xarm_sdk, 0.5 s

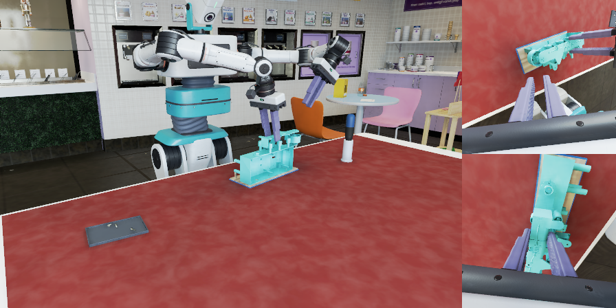R 481 56 160, -3 26 -97, -99 -13 0, 33. L 449 268 260, -8 -54 -84, 2 -84 54, 18. Base. Camera 1365 -744 462, -78 54 -30, 57 82 -1
right.set_servo_cartesian([481.3, 56.3, 159.6, 179.9, 14.9, -82.8])
right.set_gripper_position(219)
left.set_servo_cartesian([449.1, 267.7, 260.3, 147.5, 4.5, -1.3])
left.set_gripper_position(118)
base.move(0.0, 0.0, 0.0)

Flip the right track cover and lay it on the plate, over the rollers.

right.set_servo_cartesian([481.5, 56.1, 147.5, 179.9, 15.0, -82.8])
right.set_gripper_position(0)
base.move(0.0, 0.1, 0.0)
